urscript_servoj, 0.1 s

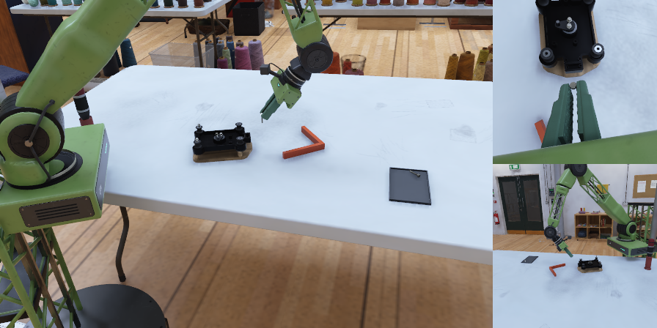R joints -9 44 115 -159 -57 -8, 632 164 101, -57 21 -79, 7 98 21, 8. Torso joints 616. Base. Camera 382 -968 653, 14 84 -52, 98 -21 -7
servoj([-0.1579, 0.7609, 2.0125, -2.7770, -0.9913, -0.1369])
rq_move(235)
set_torso([0.616])
set_base([0.000, 0.000, 0.0000])

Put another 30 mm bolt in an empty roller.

servoj([-0.2269, 0.7443, 2.0473, -2.8032, -0.9689, 0.0697])
rq_move(254)
set_base([0.000, 0.000, 0.0001])
